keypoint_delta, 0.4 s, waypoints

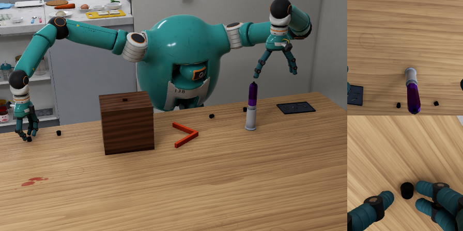R -588 859 1561, 0 100 0, 34 0 94, 25, tips 0 -22 146, 12 20 147, -12 20 147. L 367 601 1548, 1 100 0, -96 0 -27, 126, tips 0 75 145, 12 -74 147, -12 -74 147. Base. Camera 1650, -1 45 89, 100 1 0

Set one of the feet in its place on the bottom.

R499512500506500514496500486t500509500i500493500m500491500
